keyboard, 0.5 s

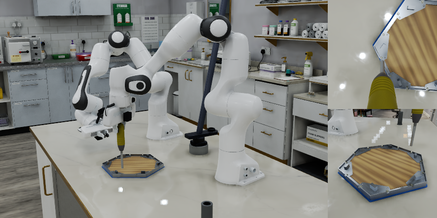R -320 606 1967, 62 26 -74, -77 0 -64, 9. L -204 479 1649, -5 100 3, 47 0 88, 34. Camera 707, 0 23 97, 100 2 0

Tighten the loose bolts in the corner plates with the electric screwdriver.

L> a4 q1 x7
